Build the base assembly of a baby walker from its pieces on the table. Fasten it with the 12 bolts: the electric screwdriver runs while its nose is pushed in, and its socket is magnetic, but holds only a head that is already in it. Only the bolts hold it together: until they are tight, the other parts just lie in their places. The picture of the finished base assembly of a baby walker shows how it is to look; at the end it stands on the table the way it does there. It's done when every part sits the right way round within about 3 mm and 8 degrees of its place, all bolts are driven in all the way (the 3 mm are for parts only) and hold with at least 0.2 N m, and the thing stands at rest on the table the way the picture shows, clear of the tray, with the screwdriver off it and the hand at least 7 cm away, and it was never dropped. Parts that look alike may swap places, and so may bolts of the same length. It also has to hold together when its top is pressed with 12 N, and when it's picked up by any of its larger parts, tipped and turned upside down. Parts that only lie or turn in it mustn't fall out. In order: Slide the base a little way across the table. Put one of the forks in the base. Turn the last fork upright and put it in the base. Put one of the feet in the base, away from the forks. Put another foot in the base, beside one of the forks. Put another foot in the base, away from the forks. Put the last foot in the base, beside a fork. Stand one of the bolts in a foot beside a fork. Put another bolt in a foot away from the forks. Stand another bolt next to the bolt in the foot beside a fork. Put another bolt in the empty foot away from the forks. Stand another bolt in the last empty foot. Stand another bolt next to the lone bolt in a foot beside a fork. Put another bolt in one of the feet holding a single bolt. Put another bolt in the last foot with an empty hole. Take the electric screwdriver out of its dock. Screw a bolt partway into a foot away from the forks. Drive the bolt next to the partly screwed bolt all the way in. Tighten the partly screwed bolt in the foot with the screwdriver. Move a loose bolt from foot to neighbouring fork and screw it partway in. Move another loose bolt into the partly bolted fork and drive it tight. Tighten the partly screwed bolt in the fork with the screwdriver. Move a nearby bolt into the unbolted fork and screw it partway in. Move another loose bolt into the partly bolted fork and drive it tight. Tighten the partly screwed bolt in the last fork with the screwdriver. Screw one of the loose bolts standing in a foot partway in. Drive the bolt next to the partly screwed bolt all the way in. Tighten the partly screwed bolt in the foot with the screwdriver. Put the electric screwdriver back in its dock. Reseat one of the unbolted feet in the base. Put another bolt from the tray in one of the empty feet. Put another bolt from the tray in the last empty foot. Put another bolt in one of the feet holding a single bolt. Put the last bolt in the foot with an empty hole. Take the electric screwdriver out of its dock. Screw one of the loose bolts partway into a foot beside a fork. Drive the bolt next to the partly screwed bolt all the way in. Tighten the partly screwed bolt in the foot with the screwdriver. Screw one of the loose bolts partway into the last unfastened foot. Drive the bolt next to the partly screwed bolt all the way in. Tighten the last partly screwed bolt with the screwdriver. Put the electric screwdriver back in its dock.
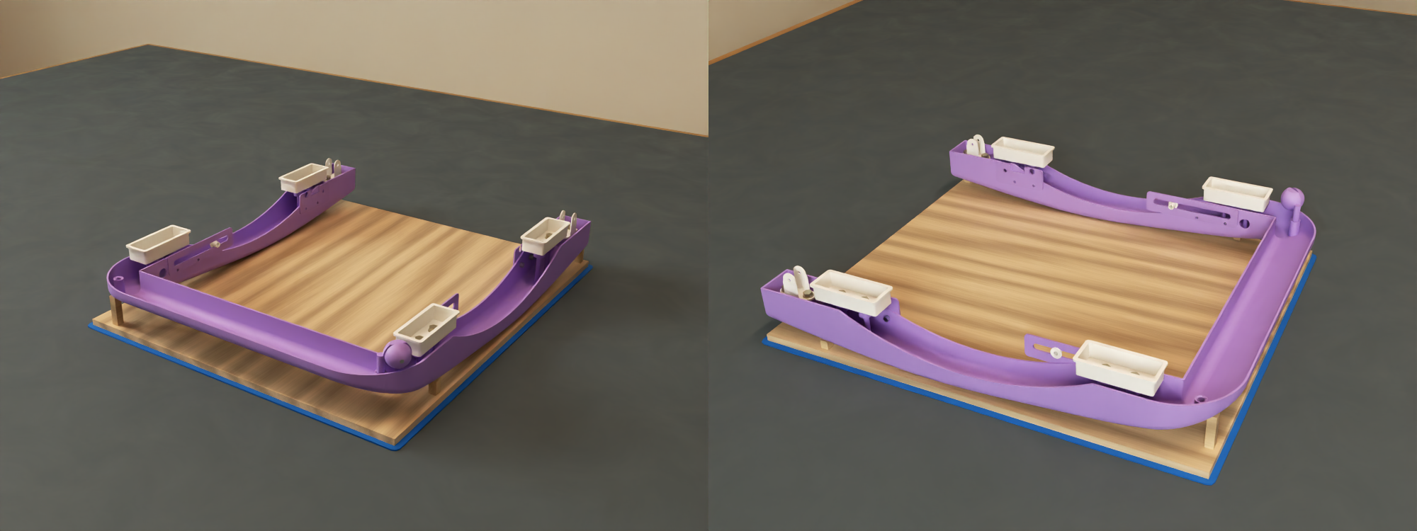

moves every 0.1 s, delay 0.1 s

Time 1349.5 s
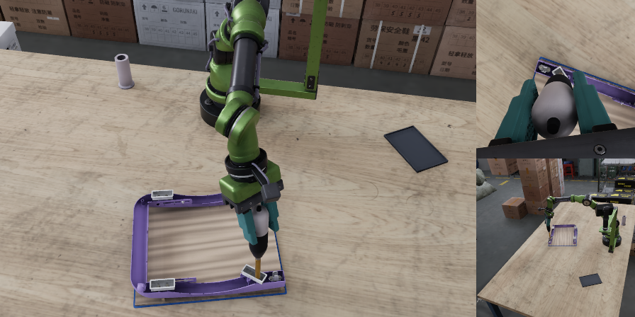C546 R510690388519595476418502443037e505632479

R500497500
R498492502
R496486504
R493485507499500501500
R492489508
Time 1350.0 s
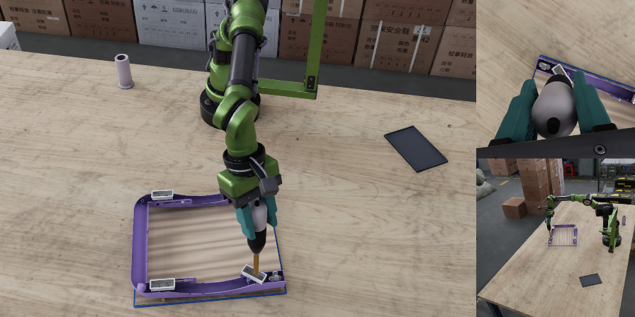C546 R509687389519595476418502443037e504632480

R493494507499500501500
R495497505
hold
hold
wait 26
R500501499
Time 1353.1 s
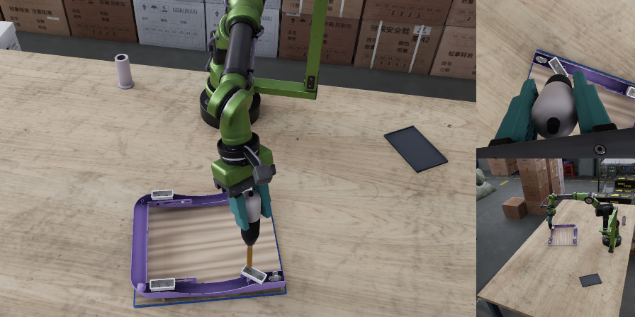C546 R506685392517595475418500443037e504628484

R500503499
R501506498
R501508498
R501507499
R500505500
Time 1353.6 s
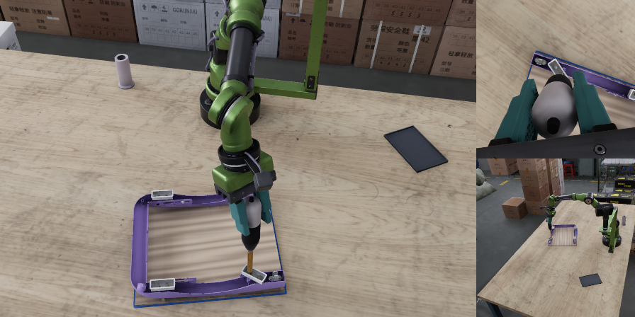C546 R507688391517595475418500443037e504629483

R500503500
hold
R500499500
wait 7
R500500500
hold
